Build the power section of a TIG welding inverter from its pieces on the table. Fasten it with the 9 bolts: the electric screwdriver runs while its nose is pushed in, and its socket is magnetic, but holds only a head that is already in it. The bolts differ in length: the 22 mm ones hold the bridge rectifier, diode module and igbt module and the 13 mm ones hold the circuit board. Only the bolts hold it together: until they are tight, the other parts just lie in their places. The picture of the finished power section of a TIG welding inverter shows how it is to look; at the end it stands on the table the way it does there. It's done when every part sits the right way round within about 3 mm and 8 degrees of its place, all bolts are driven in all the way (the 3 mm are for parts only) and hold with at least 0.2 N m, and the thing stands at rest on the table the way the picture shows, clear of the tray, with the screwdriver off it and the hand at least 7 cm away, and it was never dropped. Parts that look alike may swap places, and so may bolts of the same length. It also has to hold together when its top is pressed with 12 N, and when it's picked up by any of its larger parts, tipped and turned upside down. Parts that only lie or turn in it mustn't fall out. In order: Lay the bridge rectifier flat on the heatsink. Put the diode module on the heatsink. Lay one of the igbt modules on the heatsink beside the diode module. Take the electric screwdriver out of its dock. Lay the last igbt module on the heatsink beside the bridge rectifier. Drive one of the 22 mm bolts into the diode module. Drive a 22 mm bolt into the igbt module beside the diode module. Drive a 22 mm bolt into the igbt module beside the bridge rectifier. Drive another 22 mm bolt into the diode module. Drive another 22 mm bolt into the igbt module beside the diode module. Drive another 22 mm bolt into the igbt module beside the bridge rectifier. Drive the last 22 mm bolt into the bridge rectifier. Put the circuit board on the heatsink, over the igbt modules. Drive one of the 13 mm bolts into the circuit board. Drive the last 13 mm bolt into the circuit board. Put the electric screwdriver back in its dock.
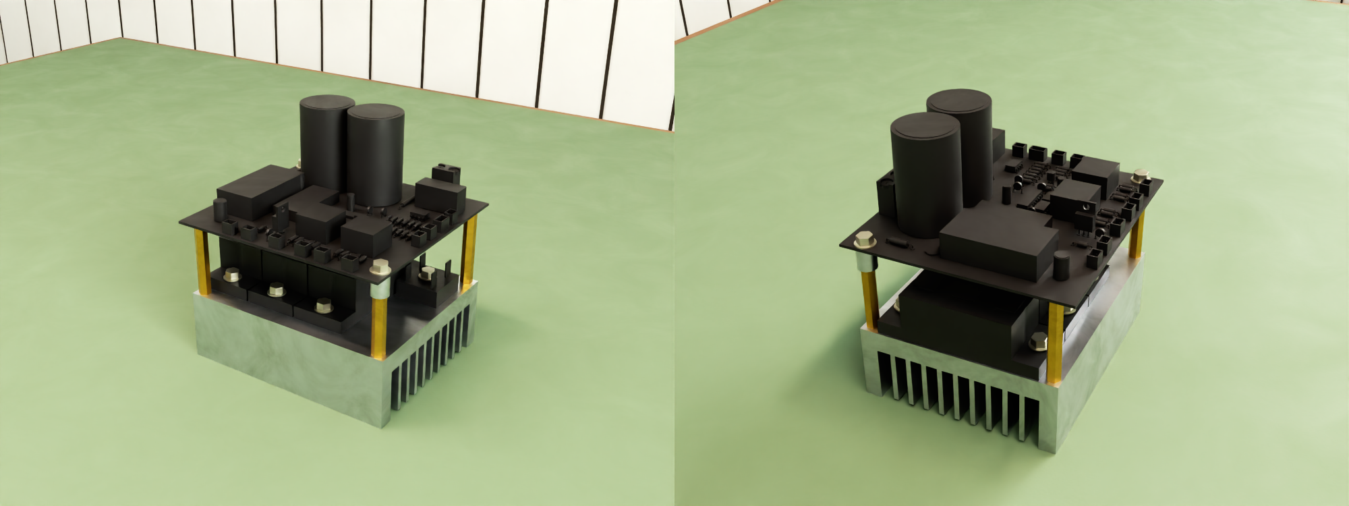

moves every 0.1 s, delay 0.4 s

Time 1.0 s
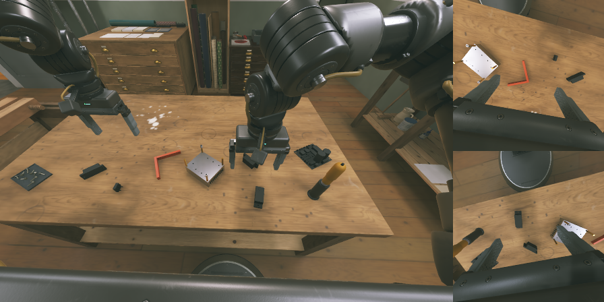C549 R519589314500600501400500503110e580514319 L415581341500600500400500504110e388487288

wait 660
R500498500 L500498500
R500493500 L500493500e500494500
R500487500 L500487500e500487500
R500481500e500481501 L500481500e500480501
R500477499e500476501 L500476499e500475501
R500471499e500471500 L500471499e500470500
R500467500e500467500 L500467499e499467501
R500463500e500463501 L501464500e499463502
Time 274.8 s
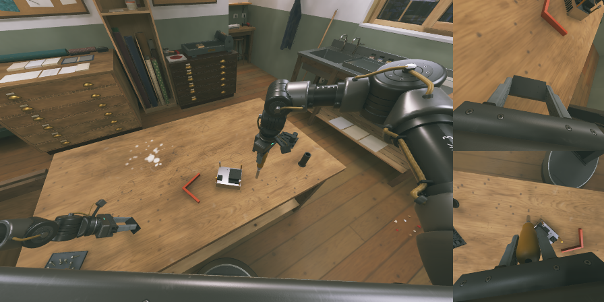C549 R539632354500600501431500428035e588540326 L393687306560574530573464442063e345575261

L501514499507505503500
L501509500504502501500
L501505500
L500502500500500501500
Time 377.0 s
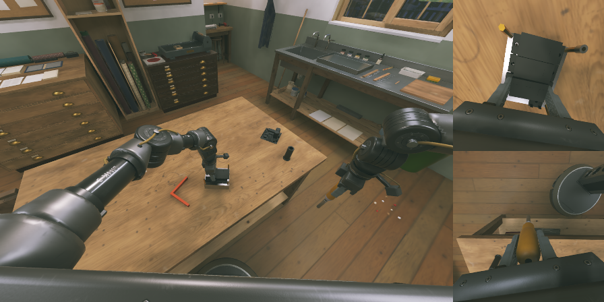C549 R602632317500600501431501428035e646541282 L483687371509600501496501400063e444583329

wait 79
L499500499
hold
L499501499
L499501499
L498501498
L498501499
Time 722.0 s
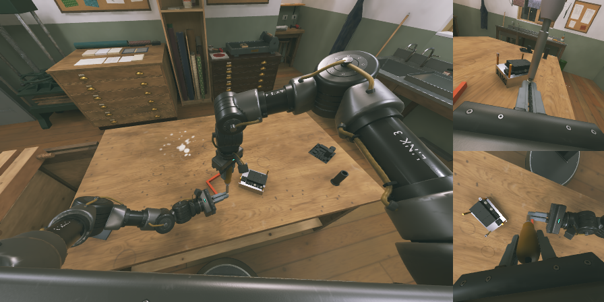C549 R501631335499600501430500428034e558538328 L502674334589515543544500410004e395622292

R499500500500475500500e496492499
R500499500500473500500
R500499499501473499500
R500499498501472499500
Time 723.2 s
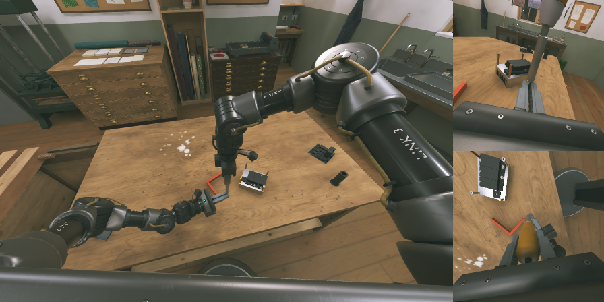C549 R501633334498600500512500401034e556535327 L502675334589515543544500410004e395622292

R501500500500493500500
hold
R500499499500499499500
R500499499
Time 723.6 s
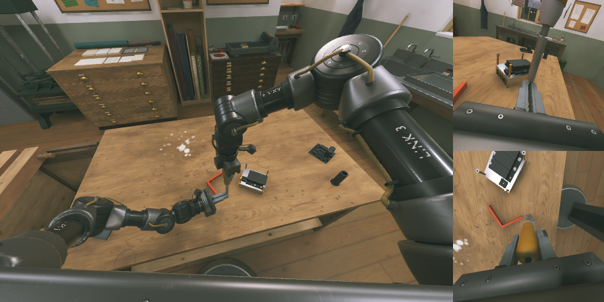C549 R501632334499600500543500410034e555532326 L502675334589515543544500410004e395622292

hold
hold
hold
hold
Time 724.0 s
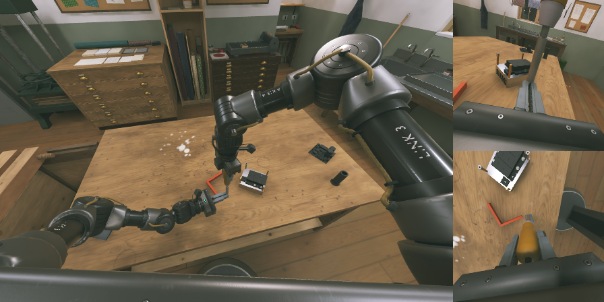C549 R501633334499600500547500412034e554532326 L502675334589515543544500410004e395622292

hold
hold
hold
hold
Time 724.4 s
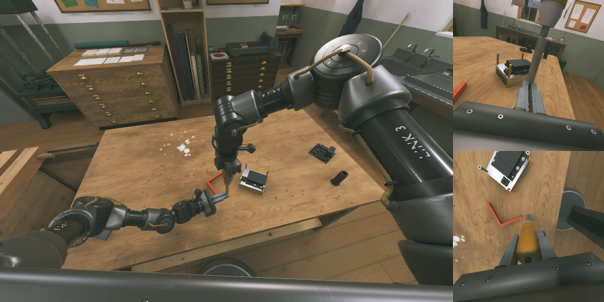C549 R501633334499600500547500412034e555532326 L502675334589515543543500410004e395622292

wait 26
L500500500500500500514
L500500500500500500507
hold
hold
L499499499
L497499497
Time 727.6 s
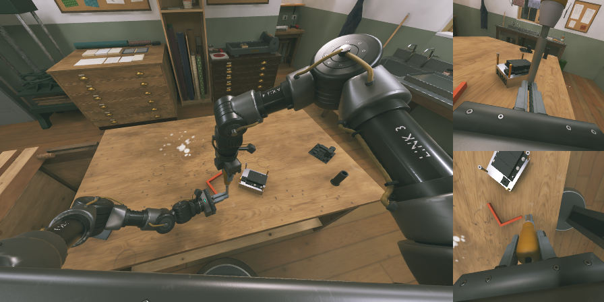C549 R501633334499600500547500412034e554532326 L502675335589515543544500410013e395622292

L493499496
R499497500 L487498494498499500500
R501496501500502500500 L479498493494498499500
R505497504500507500500 L471500492488495497500
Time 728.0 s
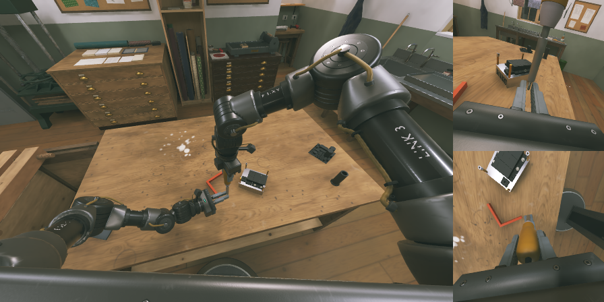C549 R501633334499600500547500412034e554532326 L501674334589515543544500410011e395622292

R512499509500514500500 L464502492481493496500
R520502515500523500500e518504503 L460505493474490495500
R526504520501530500500 L458506495469488494500
R530507524501535500500 L458508495466486493500
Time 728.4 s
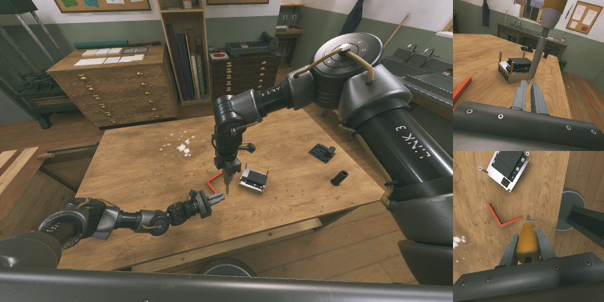C549 R501632334499600500545500411034e554531326 L495674332588517544545495411011e390620290

R532508525500537500500 L457508494466485492500e471481488
R532507526500538500500 L457507494467484492500
R532507524500537500500e525511501 L457505494467482492500
R531507524501537500500 L456504493467481492500
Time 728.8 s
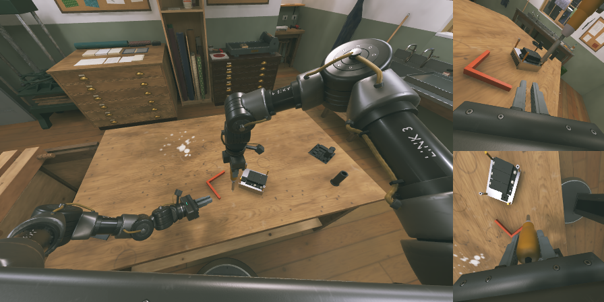C549 R509634341499600500513500401034e561533327 L479676330583527548556461427011e378616284

R529509523500534500500 L455503493468479492500
R523511519500528500500 L457505493470479492500
R516510514500520500500 L458505494471477491500
R509507508501512500500 L457505494472476491500
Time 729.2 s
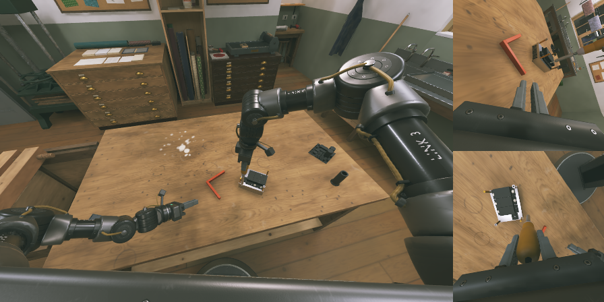C549 R522637351499600500463500407034e571539328 L462679327575542551562429467011e367608278

R504504503501505500500 L457504494473475491500
L458505494474474492500
R500500499500500500500 L458505494474473492500
L458505494476472492500
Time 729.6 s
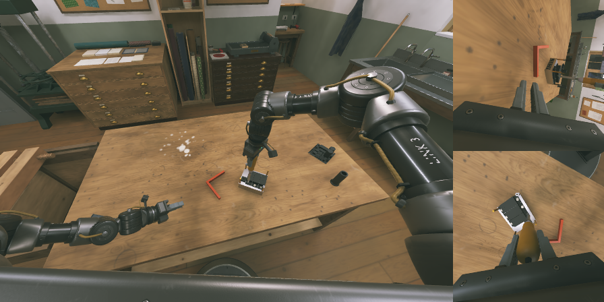C549 R530642358499600501432500426034e577545328 L445681325565555552555418518011e358600272

L456504494477470491500
L456504493479469491500
L455504493479469492500
L454504493480468493500
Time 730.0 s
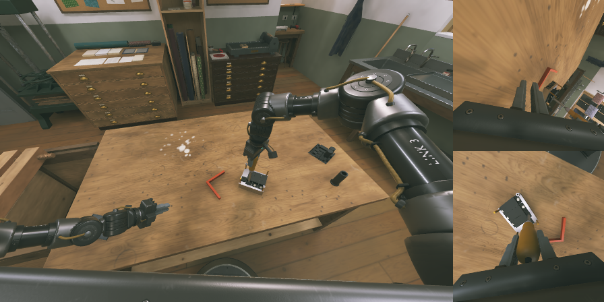C549 R531643358499600501431500428034e578546328 L428683323553567551531428562011e353592267

L454504493482467493500
L454505493483466492500
L454505493485466492500
L455503493486465493500
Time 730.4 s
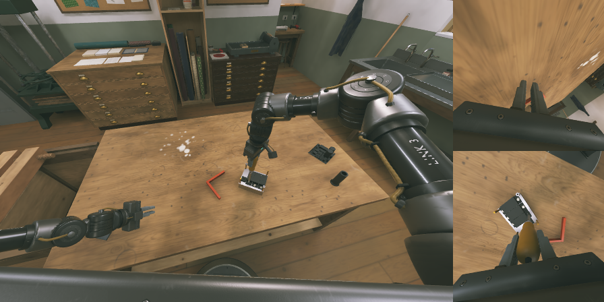C549 R531643358499600501431500428034e578546328 L410685320540577550492449585011e348585261

L456502492487465494500
L456502492488464494500
L455503493490464494500
L455503494492463495500
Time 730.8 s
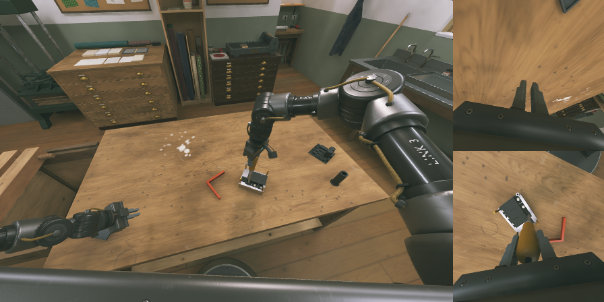C549 R531643358499600501431500428034e578546328 L392687317526584547448471580011e345579258

L455504493493462495500
L457503492494462496500
L456503491495462496500
L456502491497462497500
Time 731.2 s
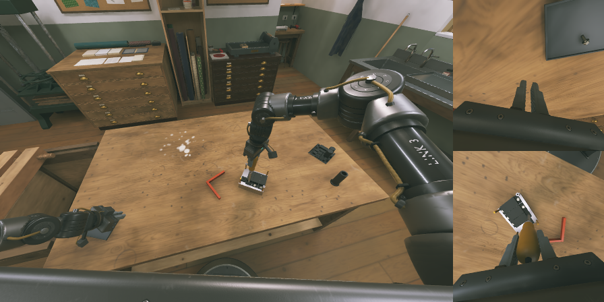C549 R531643358499600501431500428034e578546328 L374688315511590543413488548011e344574255

L455502491498462497500
L456502492500462498500e499497503
Re499497500 L456502493501463498500
L459501495502465499500
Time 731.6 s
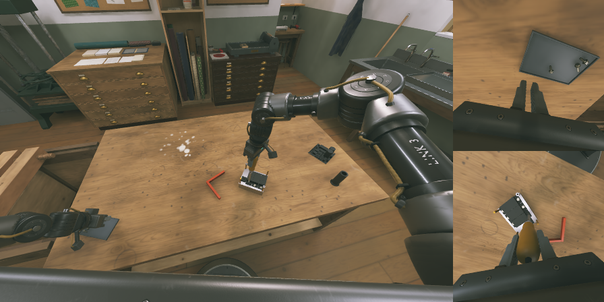C549 R531643358499600501431500428034e578546328 L356689312495593538400495499011e343572254

L466502494501470499500
L477503495501479500500
L485501497501487500500
hold
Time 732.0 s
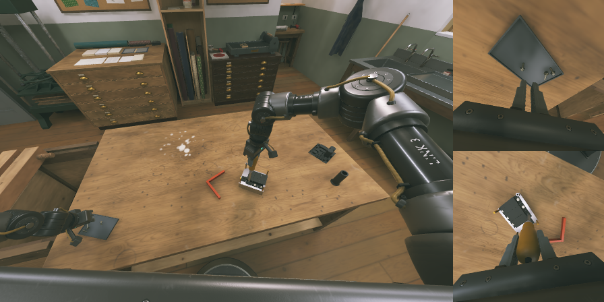C549 R531642358499600501431500428034e578546328 L339689309481593531413499450011e343571254

hold
hold
hold
hold
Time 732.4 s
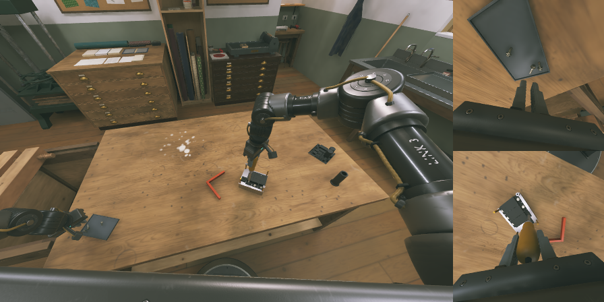C549 R531643358499600501431500428034e578546328 L330691307473593527430500429011e343572255

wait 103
R500500499 L500501499
R500501499 L499503499501501501500
R500502499 L500505500502502503500
R500503499 L500505500503502503500
R501503499 L500505500504502503500
R501503499 L499505499504502503503
